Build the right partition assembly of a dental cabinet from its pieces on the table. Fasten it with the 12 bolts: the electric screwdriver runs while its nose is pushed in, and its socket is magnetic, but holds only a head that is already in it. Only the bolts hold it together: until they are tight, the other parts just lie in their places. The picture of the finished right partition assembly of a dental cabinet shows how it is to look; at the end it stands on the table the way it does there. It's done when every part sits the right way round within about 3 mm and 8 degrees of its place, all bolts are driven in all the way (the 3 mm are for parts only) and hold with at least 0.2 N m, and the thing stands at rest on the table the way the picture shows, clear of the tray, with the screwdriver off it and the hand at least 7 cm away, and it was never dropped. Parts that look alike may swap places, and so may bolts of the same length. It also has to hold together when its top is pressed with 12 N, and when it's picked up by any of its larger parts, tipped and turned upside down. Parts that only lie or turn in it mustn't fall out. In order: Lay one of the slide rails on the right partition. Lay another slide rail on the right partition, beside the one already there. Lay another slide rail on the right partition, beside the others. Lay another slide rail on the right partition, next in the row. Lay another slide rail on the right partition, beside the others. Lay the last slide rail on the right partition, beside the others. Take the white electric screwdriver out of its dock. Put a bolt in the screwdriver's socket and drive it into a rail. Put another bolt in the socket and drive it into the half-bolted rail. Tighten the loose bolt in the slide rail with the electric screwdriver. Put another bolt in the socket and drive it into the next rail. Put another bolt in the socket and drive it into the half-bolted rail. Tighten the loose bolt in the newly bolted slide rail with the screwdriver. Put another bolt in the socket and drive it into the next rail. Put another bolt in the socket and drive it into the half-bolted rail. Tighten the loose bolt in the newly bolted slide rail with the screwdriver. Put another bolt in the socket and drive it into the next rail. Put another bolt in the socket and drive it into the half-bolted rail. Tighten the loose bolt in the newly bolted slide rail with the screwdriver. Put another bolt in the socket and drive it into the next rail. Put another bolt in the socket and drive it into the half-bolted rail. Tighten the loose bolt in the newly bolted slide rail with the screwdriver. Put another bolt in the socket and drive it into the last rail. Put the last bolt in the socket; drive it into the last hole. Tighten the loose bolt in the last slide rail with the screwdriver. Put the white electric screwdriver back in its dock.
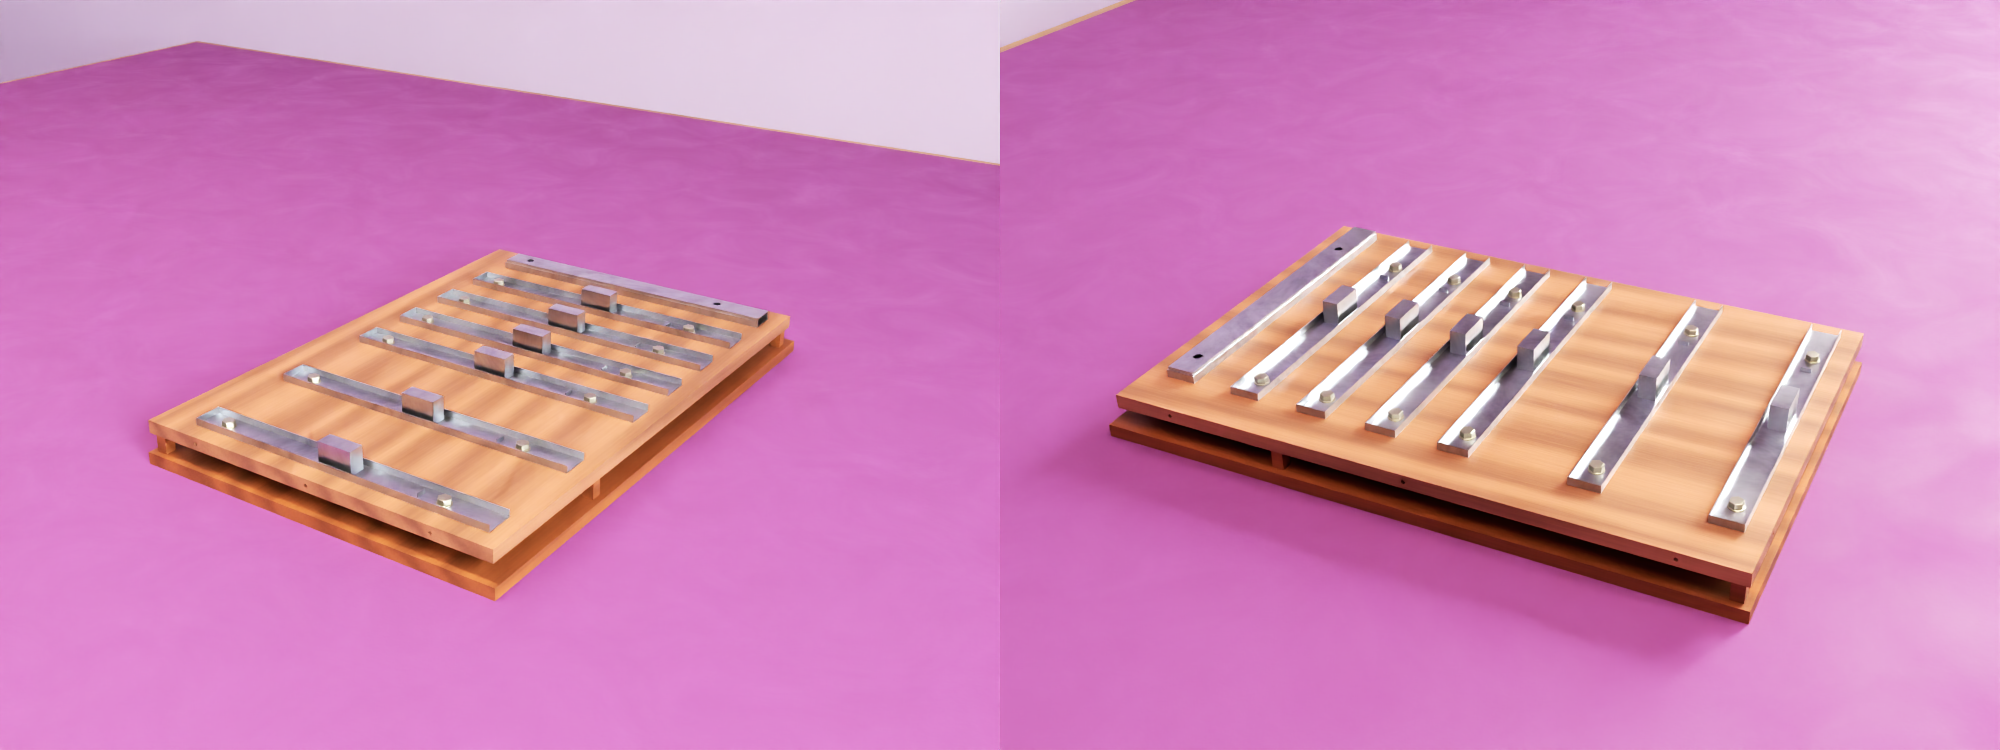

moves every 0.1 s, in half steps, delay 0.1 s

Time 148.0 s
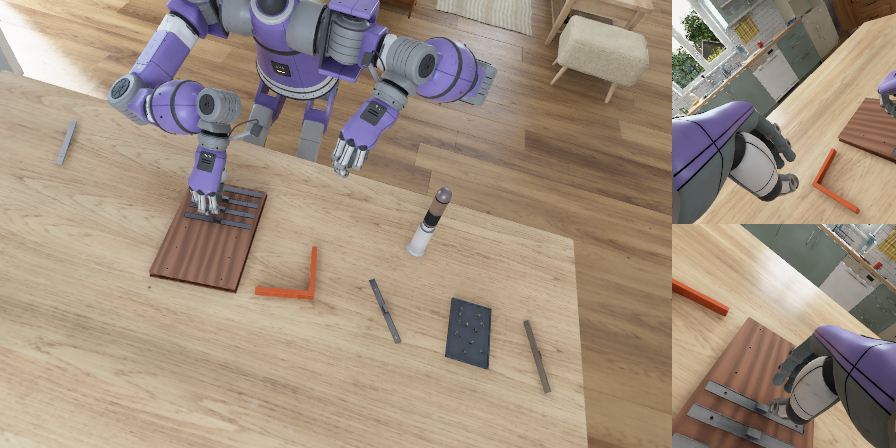C554 R461704404500600500477500403015t515532625i524562626m506562625r490540566e406686463 L529655395490598486557517580015t515468624i524438626m506438625r490460566e601646462

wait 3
B500502500
B501505500
B502508500
B503511500
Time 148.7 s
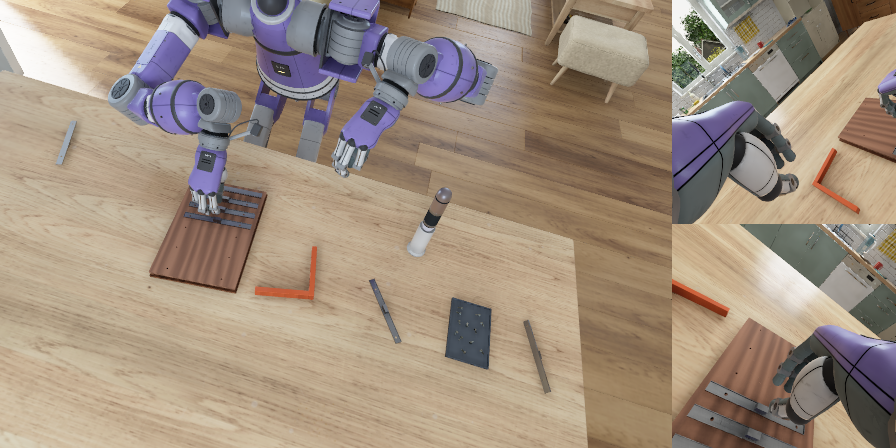C554 R462704403500600500477500403015t515532625i524562626m506562625r490540566e408686462 L530655395490598486557517580015t515468624i524438626m506438625r490460566e602646461

B504515500
B504518500
B505521500
B505524500
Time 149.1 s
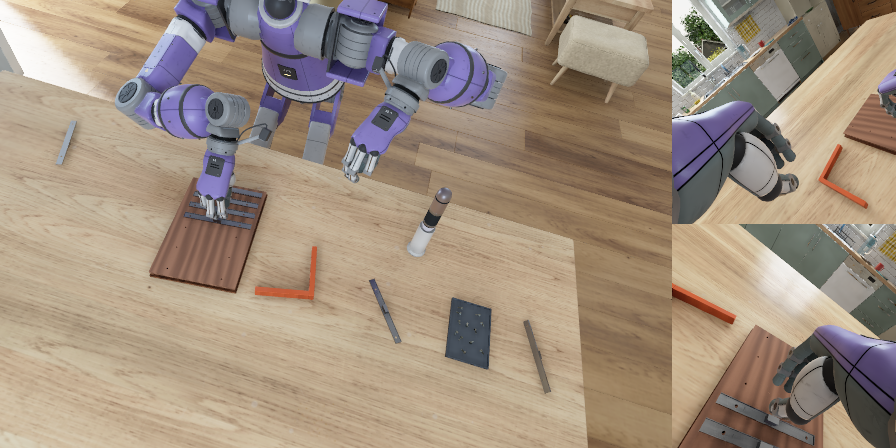C554 R469705399500600500477500403015t515532625i524562626m506562625r490540566e414686458 L537655391490598486557517580015t515468624i524438626m506438625r490460566e609646457

B506527500
B507529500
B507531500
B507532500
